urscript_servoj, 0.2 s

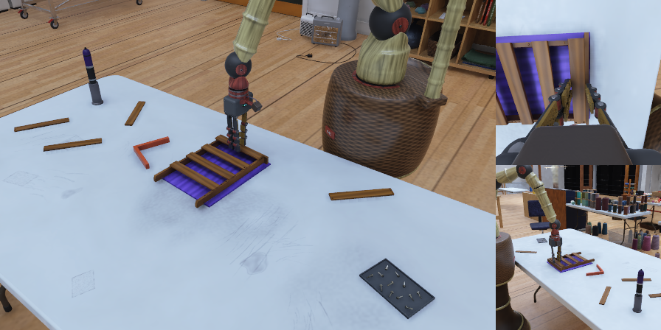R joints 6 23 39 96 0 21 56, 528 -52 56, 1 0 -100, -88 -47 0, 30. Torso joints 259. Base. Camera 941 1106 828, -29 -76 -58, -93 36 0
servoj([0.1056, 0.4021, 0.6787, 1.6823, 0.0027, 0.3741, 0.9769])
rq_move(197)
set_torso([0.259])
set_base([0.000, 0.000, 0.0000])

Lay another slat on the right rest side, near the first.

servoj([0.1048, 0.4008, 0.6827, 1.6856, -0.0019, 0.3646, 0.9819])
rq_move(206)
